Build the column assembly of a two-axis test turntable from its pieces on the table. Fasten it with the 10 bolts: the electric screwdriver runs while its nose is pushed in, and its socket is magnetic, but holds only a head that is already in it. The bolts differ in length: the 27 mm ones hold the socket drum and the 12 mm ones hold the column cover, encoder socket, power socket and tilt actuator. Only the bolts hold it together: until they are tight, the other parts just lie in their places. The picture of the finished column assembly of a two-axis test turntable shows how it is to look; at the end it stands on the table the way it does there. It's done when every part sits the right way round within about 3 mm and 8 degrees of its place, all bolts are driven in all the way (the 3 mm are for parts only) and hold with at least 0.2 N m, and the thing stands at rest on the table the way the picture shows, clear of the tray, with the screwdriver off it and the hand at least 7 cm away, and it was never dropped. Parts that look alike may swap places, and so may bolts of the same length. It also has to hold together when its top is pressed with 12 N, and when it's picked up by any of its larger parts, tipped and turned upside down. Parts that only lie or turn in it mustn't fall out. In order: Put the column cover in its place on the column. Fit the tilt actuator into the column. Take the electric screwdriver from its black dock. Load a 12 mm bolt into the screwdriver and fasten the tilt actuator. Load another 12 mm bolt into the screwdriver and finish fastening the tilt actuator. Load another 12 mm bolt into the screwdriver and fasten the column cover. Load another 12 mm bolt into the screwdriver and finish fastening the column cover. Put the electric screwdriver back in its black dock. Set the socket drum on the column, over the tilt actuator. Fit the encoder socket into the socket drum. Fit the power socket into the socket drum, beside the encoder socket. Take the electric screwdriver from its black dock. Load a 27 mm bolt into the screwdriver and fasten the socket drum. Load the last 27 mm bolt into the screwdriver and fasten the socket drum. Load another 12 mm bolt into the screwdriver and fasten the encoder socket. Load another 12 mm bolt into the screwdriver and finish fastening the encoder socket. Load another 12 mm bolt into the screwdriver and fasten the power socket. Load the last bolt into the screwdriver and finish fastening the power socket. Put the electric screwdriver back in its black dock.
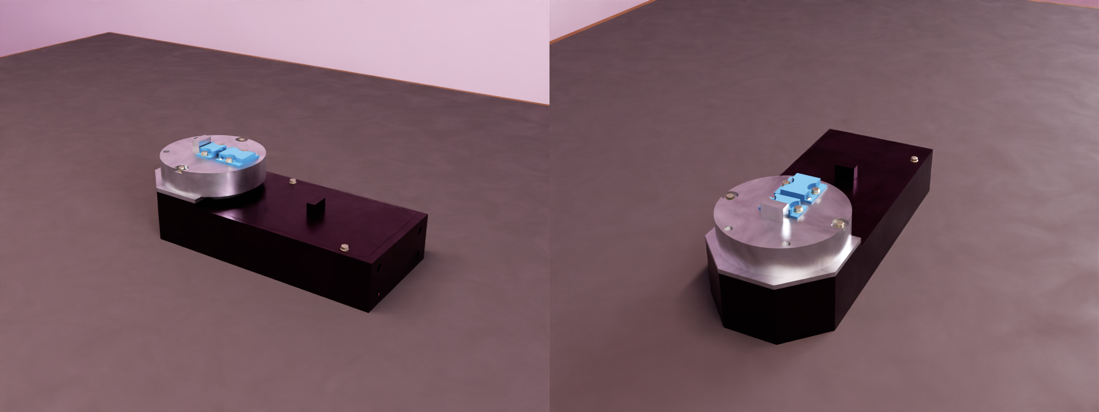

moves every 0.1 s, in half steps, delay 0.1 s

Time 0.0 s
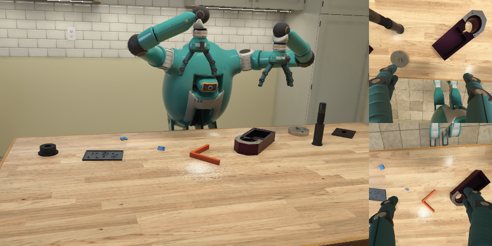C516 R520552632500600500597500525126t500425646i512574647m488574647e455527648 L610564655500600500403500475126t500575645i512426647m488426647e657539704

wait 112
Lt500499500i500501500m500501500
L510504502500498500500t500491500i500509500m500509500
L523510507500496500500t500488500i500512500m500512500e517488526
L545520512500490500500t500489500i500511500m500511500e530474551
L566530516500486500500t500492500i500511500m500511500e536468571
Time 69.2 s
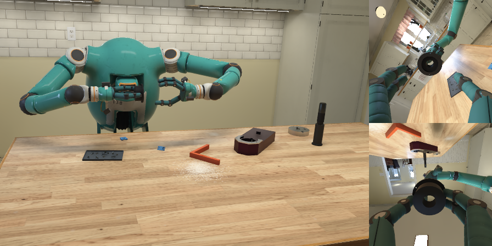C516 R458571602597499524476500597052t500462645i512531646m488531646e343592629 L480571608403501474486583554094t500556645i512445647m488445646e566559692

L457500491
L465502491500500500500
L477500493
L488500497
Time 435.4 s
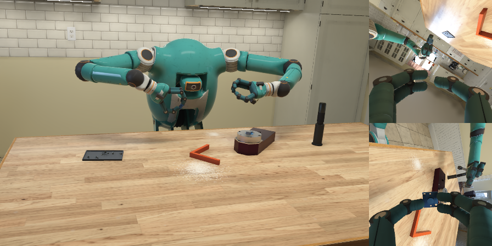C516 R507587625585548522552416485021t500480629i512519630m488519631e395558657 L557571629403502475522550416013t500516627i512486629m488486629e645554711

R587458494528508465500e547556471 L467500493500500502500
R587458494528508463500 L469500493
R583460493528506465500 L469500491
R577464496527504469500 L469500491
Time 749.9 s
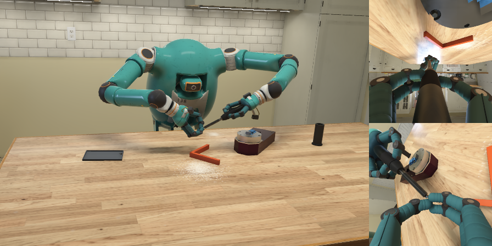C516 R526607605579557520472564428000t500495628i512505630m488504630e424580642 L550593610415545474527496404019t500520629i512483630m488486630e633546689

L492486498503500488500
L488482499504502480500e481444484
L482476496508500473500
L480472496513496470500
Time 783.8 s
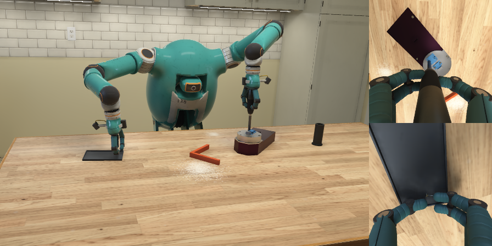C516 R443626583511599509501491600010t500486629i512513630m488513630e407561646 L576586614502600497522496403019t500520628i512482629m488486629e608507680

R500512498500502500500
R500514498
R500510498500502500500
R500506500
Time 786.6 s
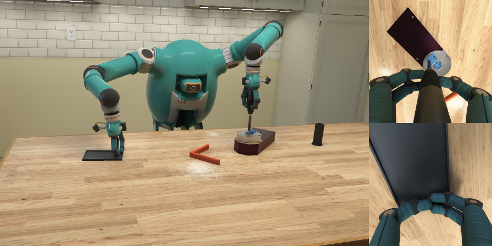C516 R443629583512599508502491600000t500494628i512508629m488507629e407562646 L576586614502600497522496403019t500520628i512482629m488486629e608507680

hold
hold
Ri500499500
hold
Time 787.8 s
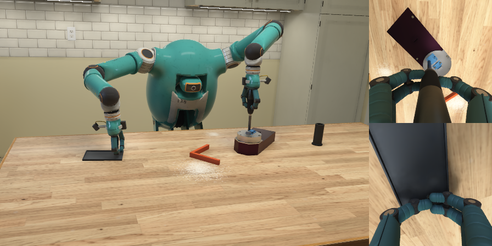C516 R443627583512599508502492600000t500494628i512506630m488506629e407562646 L576586614502600497522496403019t500520628i512482629m488486629e608507680

R500494500
hold
hold
hold
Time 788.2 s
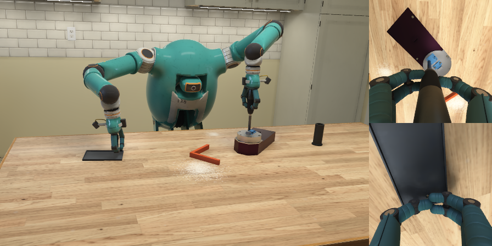C516 R443625583512599508502492600000t500495628i512506630m488506629e407561647 L576586614502600497522496403019t500520628i512482629m488486629e608507680

hold
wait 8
R500500498
R500492498 L502510500
R502482498500502500500 L502504500
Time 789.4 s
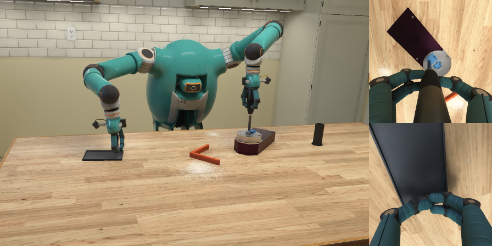C516 R443625583512599508502491600000t500495628i512506630m488506629e407561646 L576586614502600497522496403019t500520628i512482629m488486629e608507680

R510472502502512498500 L502492500
R522466505505526495500 L502480500
R539470508511550494500e501486496 L500466500500500502500i500512495m500509495
R554478516516572491500 L496450499499500504500
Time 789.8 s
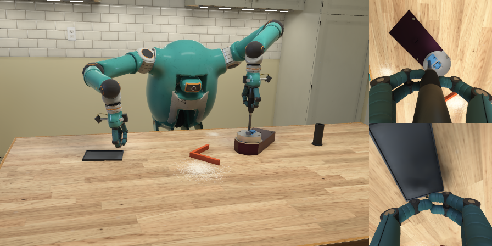C516 R447619584515598509517488598000t500495628i512505630m488506629e406559646 L576583614502600498523497403019t500520629i512483630m488485630e608506680

R561486519522584491500 L494456501497500514500
R566488518527588489500 L490464498492500527500
R572494519531590490500 L488486499489500543500e553514530
R574492518532590493500 L484502499486498554500
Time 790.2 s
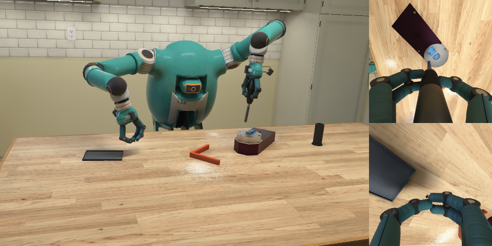C516 R461616588529595512569470566000t500495628i512505630m488506629e407559646 L574574614487599493523496403019t500520629i512482630m488485630e612506684

R574492518536588493500 L480510498485498560500i500513494
R570494519541586492500 L478514497485500562500
R568490517544584493500e509504496 L478512497484500564500
R568492517546582494500 L478514497485498562500
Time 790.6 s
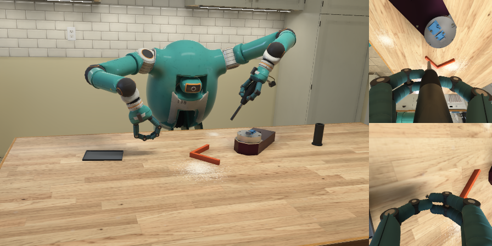C516 R477614592543589515590457498000t500495628i512505630m488506629e409561645 L568576613445582483525496403019t500520629i512483630m488486630e627516691

R570492517548582494500 L478522495487500559500
R570492519552580495500 L478530495489500553500
R570492519556578496500 L478538495492498537500
R570492519560576497500e514504493 L477542495495498522500
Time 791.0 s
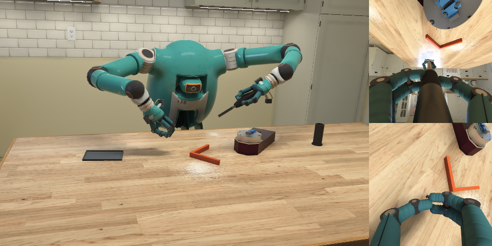C516 R493612596556581517567468433000t500495628i512505630m488506629e412563643 L563581612418552476527498404019t500520629i512483630m488486630e636533695

R568492519562574497500 L474534497496500511500
R570490517564570495500 L480524498
R570492517566568496500 L488510499
R568492519568566498500
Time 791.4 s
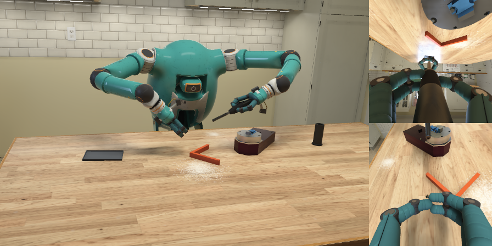C516 R509609600568570520519509402000t500495628i512505630m488506629e415564641 L558587611414545475527498404019t500520629i512483630m488486630e636541693

R564492518568560498500e518502492 L500500500
R562492515566554498500
R548494512553542499500
R530498511535526499500
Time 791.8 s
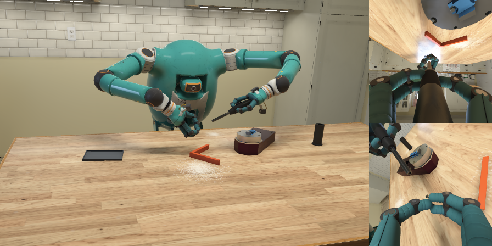C516 R523607603578560521479555419000t500495628i512505630m488506629e420566639 L558587611414545475527498404019t500520629i512483630m488486630e636541693

R515498505516514499500
hold
hold
hold
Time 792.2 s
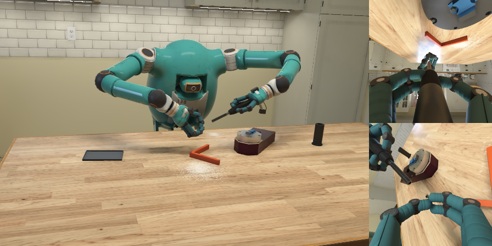C516 R526607604580557520472564428000t500495628i512505630m488506629e421566639 L558587611414545475527498404019t500520629i512483630m488486630e636542693

Li500513493
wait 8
Lt500487494
hold
hold
hold
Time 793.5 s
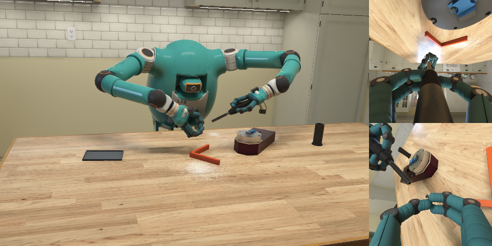C516 R526607604580557520472564428000t500495628i512505630m488506629e421566639 L558587611414545475527498404019t500520629i512483630m488486630e636542693

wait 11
Lm500509496
hold
hold
hold
Li500514493
hold
hold
hold
hold
hold
hold
hold
hold
hold
L497506497503500503500
L489518494505500505500
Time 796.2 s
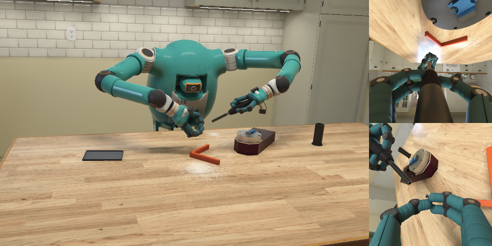C516 R526607604580557520472564428000t500495628i512505630m488506629e421566639 L558587611414545475527498404019t500520629i512483630m488486630e636542693

L482528490507500508500
L478530487509498508500
L480522490507498506500
L487512495
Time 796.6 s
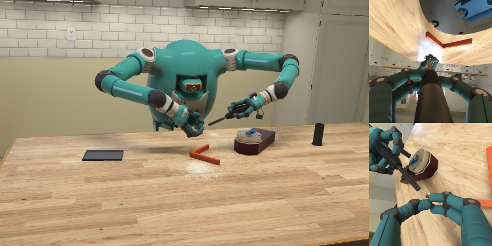C516 R526607604580557520472564428000t500495628i512505630m488506629e421566639 L554592609412542477527505404019t500520629i512483630m488486630e633547689

L493504496
L494500499
L496500499
L498500502
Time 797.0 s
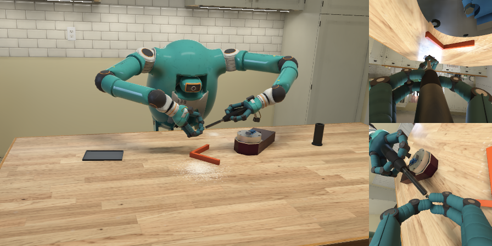C516 R526607604580557520472564428000t500495628i512505630m488506629e421566639 L552594608412541477528506404019t500520629i512483630m488486630e632548687

L498500502
L496496499
L494492499501500496500
L492486498502500490500
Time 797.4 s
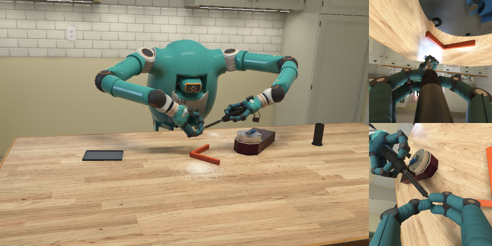C516 R526607604580557520472564428000t500495628i512505630m488506629e421566639 L551594608412541477528506404019t500520629i512483630m488486630e632548687

L488480497504500480500m500508496
L487476495506500473500
L482474496513498470500e464420478
Re500500498 L482474496517496469500
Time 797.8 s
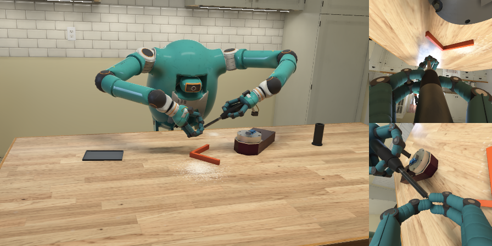C516 R526607604580557520472564428000t500495628i512505630m488506629e421566639 L549591608418553478528505404019t500520629i512483630m488486630e629539685

L481474494505504468500e454428478
L482488498495514466500
L483470492498506473500
L488492499512490480500
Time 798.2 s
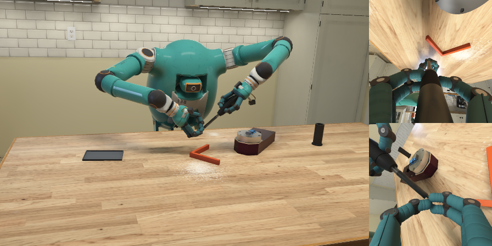C516 R526607604580557520473564428000t500495628i512505630m488506629e421566639 L545585607433572483526501404019t500520629i512483630m488486630e619523680

L492492498510492490500
L496496499501500496500
L502498500498504498500
L504494501i500514492
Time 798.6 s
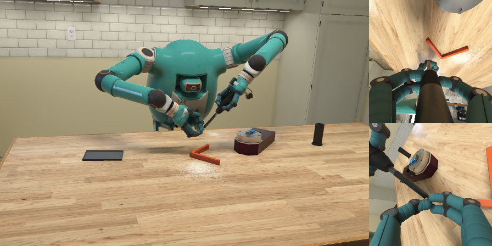C516 R526607604580557520472564428000t500495628i512506630m488506629e421566639 L544585606441579484530504405019t500520629i512483630m488486630e614518678

L506490501
L510488502
L514482503
L516478503
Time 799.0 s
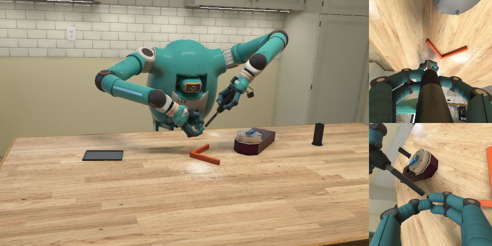C516 R526607604580557520472564428000t500495628i512505630m488506629e421566639 L545583607441579485529504404019t500520629i512483630m488486630e614517679

L512484503
hold
hold
hold
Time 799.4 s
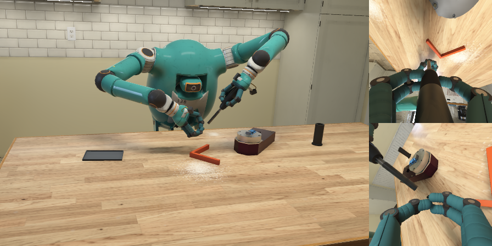C516 R526607604580557520472564428000t500495628i512505630m488506629e421566639 L547580607441579485529503404019t500520629i512483630m488486630e616516680

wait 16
L502500500500500502500
L508504502496500507500
L515510505494500517500
L527520510492502529500
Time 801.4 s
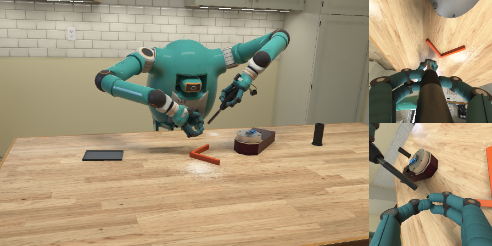C516 R526607604580557520472564428000t500495628i512505630m488506629e421566639 L548581607439578484529503404019t500520629i512483630m488486630e617518681

L537530510488502538500
L541534511484502544500
L541532509485500542500
L533524507489500532500
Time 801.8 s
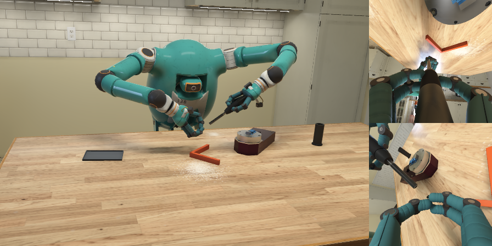C516 R526607604580557520472564428000t500495628i512505630m488506629e421566639 L555586609420557479527502404019t500520629i512483630m488486630e630534687

L519514506491500523500
L507506504496500511500
L502502500
hold
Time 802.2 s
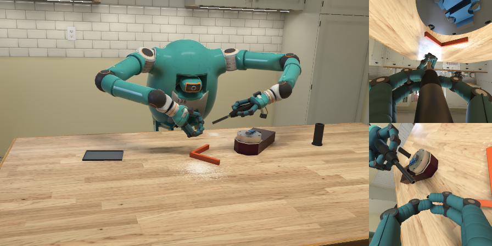C516 R526607604580557520472564428000t500495628i512505630m488506629e421566639 L560590610412540476527501404019t500520629i512483630m488486630e635545692

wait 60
Li500515491
hold
Lm500508497
hold
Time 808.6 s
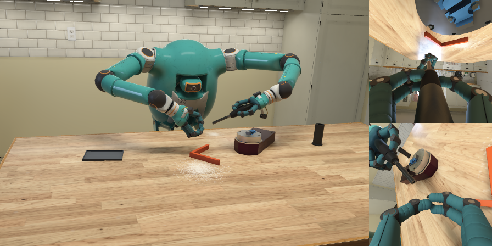C516 R526607604580557520472564428000t500495628i512505630m488506629e421566639 L559590610412540476527501404019t500520629i512483630m488486630e635545692

hold
hold
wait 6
R494496499
R486492497
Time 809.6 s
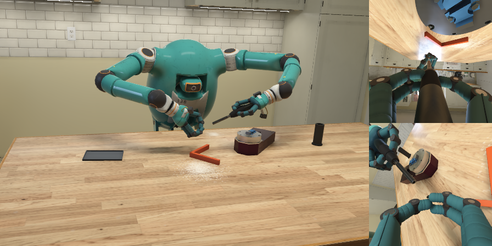C516 R526607604580557520472564428000t500495628i512505630m488506629e421566639 L559590610412540476527501404019t500520629i512483630m488486630e635545692

R471490494499500504500
R453490490498500508500
R434494484497500514500
R421504479496500520500
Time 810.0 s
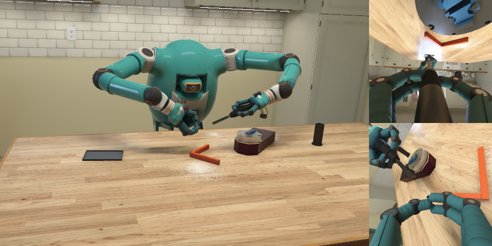C516 R520605603578560519470562428000t500495628i512505630m488506629e418564640 L559590610412540476527501404019t500520629i512483630m488486630e635545692

R413510475495500525500
R411514477494498527500
R410514479494498527500
R409514476492500527500e479468512
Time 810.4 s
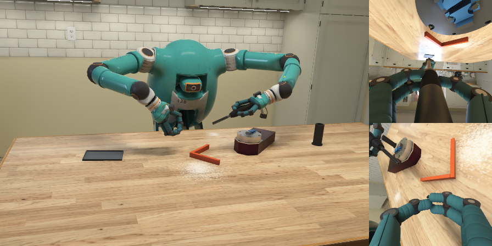C516 R501607598566573517461553425000t500495628i512505630m488506629e412558643 L559590610412540476527501404019t500520629i512483630m488486630e635545692

R411514477492500527500 Lm500508496
R413514477494500527500
R411518477494500527500
R413514475492500527500
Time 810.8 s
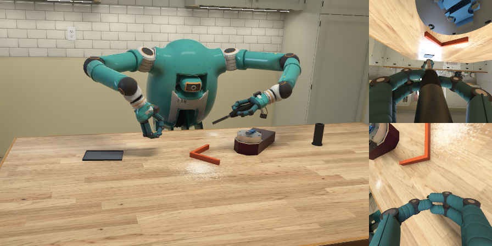C516 R480611593550586513451540423000t500495628i512505630m488506629e407552645 L559590610412540476527501404019t500520629i512483630m488486630e635545692

R411514475492500527500
R413516477494500527500
R411516477494500527500
R411516477492500527500e493486505
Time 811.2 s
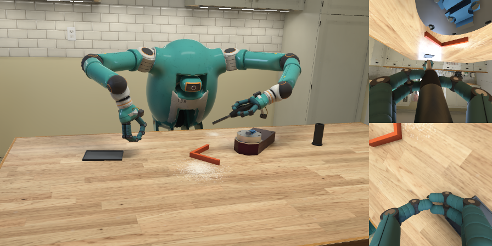C516 R460615587532595508444526421000t500495628i512505630m488506629e405550647 L559590610412540476527501404019t500520629i512483630m488486630e635545692

R411516477492500527500
R411514477492500527500
R421516479495500525500
R434522482495500522500
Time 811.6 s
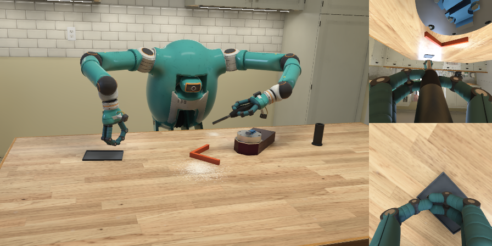C516 R440618582512599503441509420000t500495628i512505630m488506629e404548648 L559590610412540476527501404019t500520629i512483630m488486630e635545692

R457526489497500514500
R478528495498500508500
R492524498
R498518500
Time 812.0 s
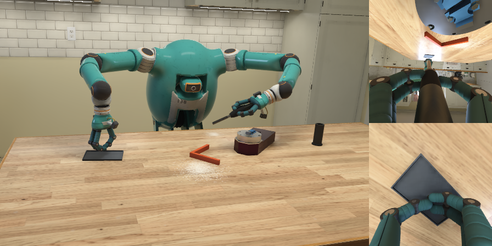C516 R429624579501600501440501420000t500495628i512505630m488506629e404550648 L559590610412540476527501404019t500520629i512483630m488486630e635545692

R500510500
hold
R500500500
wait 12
R500502500
R500504502
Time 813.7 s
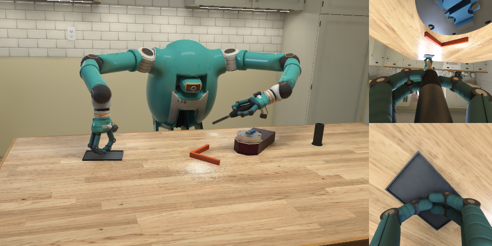C516 R429626579500600500440501420000t500495628i512505630m488506629e404551647 L559590610412540476527501404019t500520629i512483630m488486630e635545692

R502506502
R502508502
R502510500
R502508500
